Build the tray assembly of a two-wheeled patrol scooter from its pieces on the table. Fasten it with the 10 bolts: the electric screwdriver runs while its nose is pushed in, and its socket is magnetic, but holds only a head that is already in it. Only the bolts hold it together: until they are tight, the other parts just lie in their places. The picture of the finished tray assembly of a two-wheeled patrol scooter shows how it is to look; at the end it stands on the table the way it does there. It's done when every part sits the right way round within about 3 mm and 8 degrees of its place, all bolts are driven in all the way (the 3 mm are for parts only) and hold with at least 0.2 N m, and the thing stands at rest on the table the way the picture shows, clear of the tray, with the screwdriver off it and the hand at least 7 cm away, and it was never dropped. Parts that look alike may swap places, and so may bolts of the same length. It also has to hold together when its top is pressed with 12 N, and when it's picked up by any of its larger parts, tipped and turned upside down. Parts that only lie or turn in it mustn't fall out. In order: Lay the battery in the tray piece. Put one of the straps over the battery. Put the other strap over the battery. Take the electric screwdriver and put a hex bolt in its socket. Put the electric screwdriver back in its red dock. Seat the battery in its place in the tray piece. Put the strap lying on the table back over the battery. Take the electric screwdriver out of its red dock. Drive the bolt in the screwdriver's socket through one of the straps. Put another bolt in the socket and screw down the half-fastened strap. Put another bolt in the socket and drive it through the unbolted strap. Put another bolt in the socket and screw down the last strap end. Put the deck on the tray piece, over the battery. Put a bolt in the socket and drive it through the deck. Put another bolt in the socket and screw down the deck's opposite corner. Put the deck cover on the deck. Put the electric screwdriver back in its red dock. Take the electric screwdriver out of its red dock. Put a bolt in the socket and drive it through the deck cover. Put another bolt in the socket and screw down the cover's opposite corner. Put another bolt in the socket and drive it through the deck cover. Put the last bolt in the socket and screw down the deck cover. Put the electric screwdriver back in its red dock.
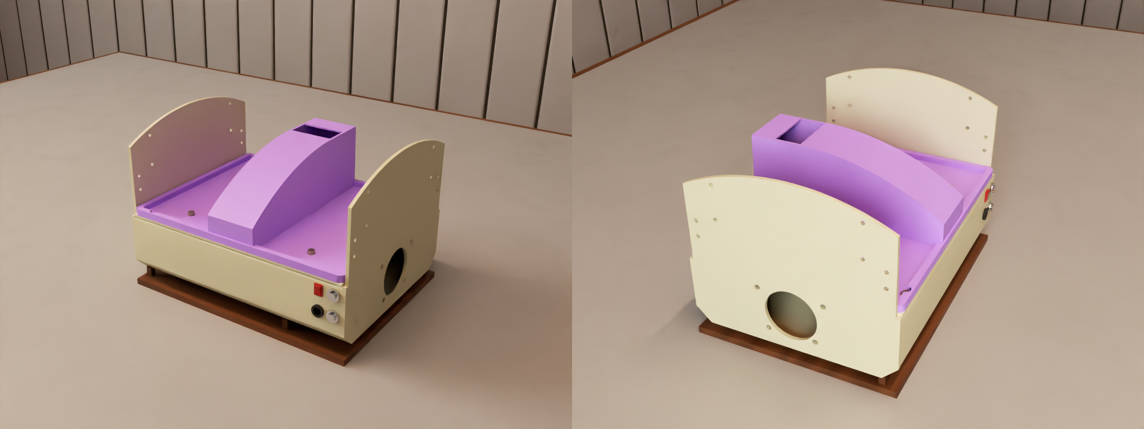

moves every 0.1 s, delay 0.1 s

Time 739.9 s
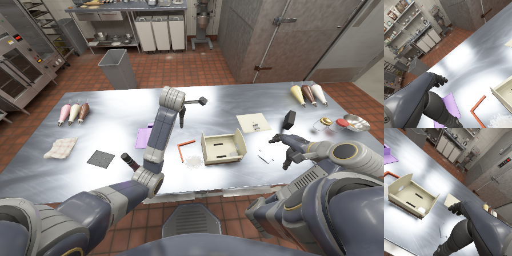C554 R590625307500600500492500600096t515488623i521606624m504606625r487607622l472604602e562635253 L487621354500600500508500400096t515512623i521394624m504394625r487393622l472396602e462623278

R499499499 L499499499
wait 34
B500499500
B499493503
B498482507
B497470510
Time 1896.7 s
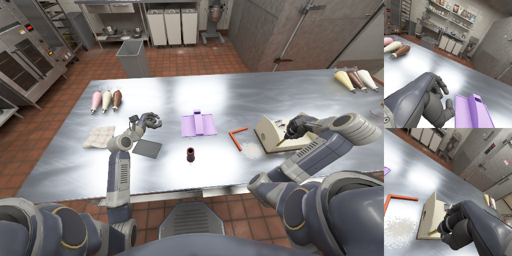C554 R612622330502600505526495597026t514527624i523568625m506569625r490543556l478542551e567630273 L460630355575550543550500413004t518467607i518440608m507457574r490460566l479461559e444636238

Rt503529489
hold
hold
hold
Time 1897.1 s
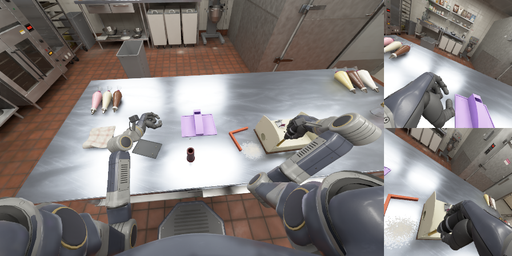C554 R612622330502600505526495597026t514527624i523568625m506569625r490543556l478542551e567630273 L460630355575550543550500413004t518467607i518440608m507457574r490460566l479461559e444636238

hold
Ri499485495
hold
hold
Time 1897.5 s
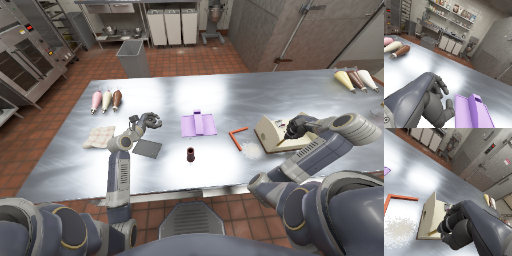C554 R612622330502600505526495597026t514527623i524568625m506569625r490543556l478542551e567630273 L460630355575550543550500413004t518467607i518440608m507457574r490460566l479461559e444636238

hold
hold
hold
hold
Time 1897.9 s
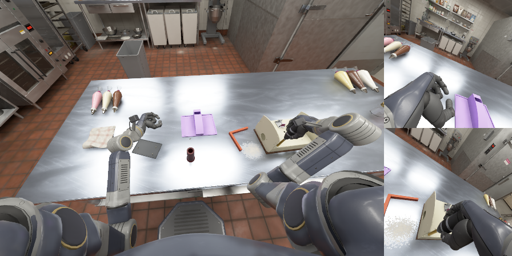C554 R612622330502600505526495597026t514527623i524568625m507569625r490543556l478542551e567630273 L460630355575550543550500413004t518467607i518440608m507457574r490460566l479461559e444636238

hold
hold
hold
hold
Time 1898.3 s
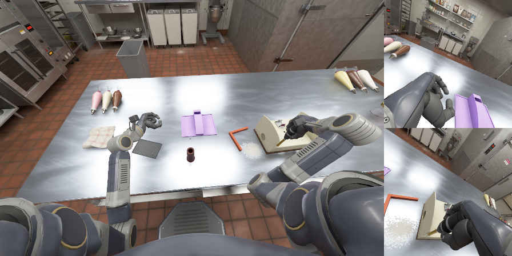C554 R612622330502600505526495597026t514527623i524568625m507569625r490543556l478542551e567630273 L460630355575550543550500413004t518467607i518440608m507457574r490460566l479461559e444636238

hold
hold
hold
Rt504529489
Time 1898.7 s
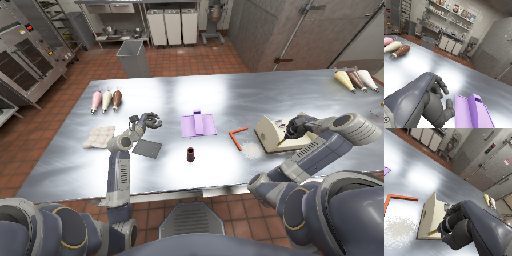C554 R612622330502600505526495597026t514527623i524568625m507569625r490543556l478542551e567630273 L460630355575550543550500413004t518467607i518440608m507457574r490460566l479461559e444636238

hold
hold
hold
hold
